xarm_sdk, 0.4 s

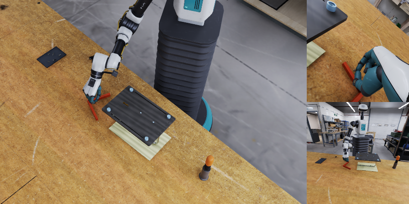R 475 -385 94, 7 12 -99, 95 -30 3, 0, tips 17 39 106, 19 52 108, 6 43 69, -10 41 61, -22 40 55. Base. Camera 1530 95 1703, -57 -10 -81, -23 97 5
arm.set_servo_cartesian([474.9, -385.3, 94.3, 178.3, -7.8, 72.5])
arm.set_gripper_position(0)
arm.move_thumb(16.9, 39.2, 106.3)
arm.move_index(19.0, 52.1, 108.1)
arm.move_middle(6.4, 43.4, 68.6)
arm.move_ring(-10.4, 41.0, 60.5)
arm.move_little(-21.6, 40.3, 55.1)
base.move(0.0, 0.0, 0.0)

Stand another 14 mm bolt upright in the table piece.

arm.set_servo_cartesian([472.9, -389.1, 93.5, 178.3, -8.1, 72.5])
arm.move_thumb(16.6, 41.1, 105.3)
arm.move_index(19.1, 49.5, 106.6)
arm.move_middle(6.3, 43.4, 68.4)
arm.move_ring(-10.5, 41.2, 60.2)
arm.move_little(-21.2, 40.3, 55.1)
base.move(4.1, 8.2, 0.0)
